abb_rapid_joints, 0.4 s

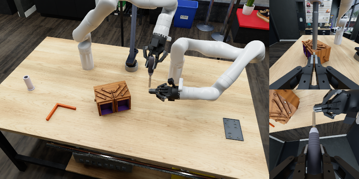R joints 65 44 -30 46 61 99 85, 401 196 383, 63 -14 -76, 23 97 1, 29. L joints -68 75 -61 115 -21 50 126, 403 221 196, 0 -99 -14, -100 -1 0, 2. Camera 1250 296 1046, -69 -15 -70, -22 98 1
T_ROB_R: MoveAbsJ [64.6,43.6,-30.1,46.1,60.9,98.7,85.3], vmax, fine, tool0;
T_ROB_R: g_MoveTo 28.5;
T_ROB_L: MoveAbsJ [-67.9,74.5,-60.6,115.4,-21.4,50.0,126.4], vmax, fine, tool0;
T_ROB_L: g_MoveTo 1.9;

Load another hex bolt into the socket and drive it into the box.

T_ROB_R: MoveAbsJ [64.1,43.9,-30.1,47.8,60.8,97.4,84.0], vmax, fine, tool0;
T_ROB_R: g_MoveTo 0.0;
T_ROB_L: g_MoveTo 0.5;
